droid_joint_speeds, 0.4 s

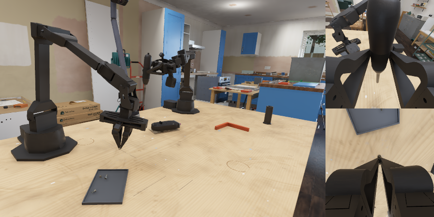R joints 24 7 114 2 69 -103, 351 -334 66, -16 -3 -99, -80 -58 15, 2. L joints 60 18 78 72 43 104, 238 -109 303, -21 -93 -29, -98 20 9, 32. Camera 836 -689 337, -64 74 -23, 75 66 4

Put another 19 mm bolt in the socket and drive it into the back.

[0.76, -0.19, 0.21, -0.46, 0.17, 0.56, 1.00, 0.00, 0.00, 0.00, 0.00, 0.00, 0.00, 0.67]
